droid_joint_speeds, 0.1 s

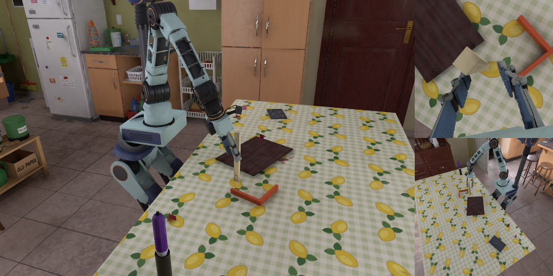R joints 43 19 7 117 28 44 -101, 437 -178 133, 26 26 -93, 70 -72 -1, 54. Torso joints 279. Base. Camera 721 -1236 726, -31 85 -43, 94 33 -3

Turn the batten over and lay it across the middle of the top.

[0.47, 0.55, 0.22, -0.53, 0.13, 0.78, -1.20, 0.61, 0.000, 0.000, 0.000, 0.00]
